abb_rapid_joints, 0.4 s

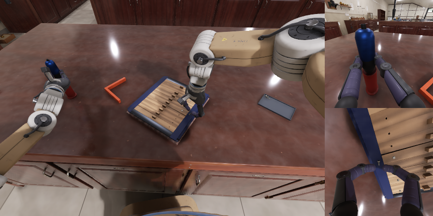R joints 97 11 -116 66 -69 14 119, 478 -191 41, 0 0 -100, 89 46 0, 14, tips 0 -15 130, 0 15 131. L joints 42 26 -43 66 22 -23 134, 708 361 146, 98 15 -12, 16 -99 4, 17, tips 0 -9 150, 0 -43 157. Torso joints 443. Base. Head -8 50. Camera 104 -10 547, 63 -9 -77, -14 -99 0
T_ROB_R: MoveAbsJ [97.2,10.9,-116.0,66.1,-68.6,14.3,119.4], vmax, fine, tool0;
T_ROB_R: g_MoveTo 13.9;
T_ROB_R: Set_thumb [0.0,-15.3,129.9];
T_ROB_R: Set_index [0.0,15.2,130.7];
T_ROB_L: MoveAbsJ [41.7,25.9,-43.5,65.6,21.8,-23.0,134.2], vmax, fine, tool0;
T_ROB_L: g_MoveTo 16.7;
T_ROB_L: Set_thumb [0.0,-9.4,149.8];
T_ROB_L: Set_index [0.0,-42.6,156.6];
Set_torso [443.1];
Set_base [0.0,0.0,0.0];
Set_head [-8.1,50.1];

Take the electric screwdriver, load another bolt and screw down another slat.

T_ROB_R: MoveAbsJ [96.8,10.8,-116.1,65.8,-68.3,14.0,119.3], vmax, fine, tool0;
T_ROB_R: Set_thumb [0.0,-14.9,129.9];
T_ROB_R: Set_index [0.0,15.3,130.6];
T_ROB_L: MoveAbsJ [41.7,25.9,-43.5,65.7,21.8,-23.2,134.2], vmax, fine, tool0;
T_ROB_L: g_MoveTo 2.2;
T_ROB_L: Set_thumb [2.0,-60.4,102.8];
T_ROB_L: Set_index [-2.0,26.2,138.6];
Set_head [-8.0,50.1];
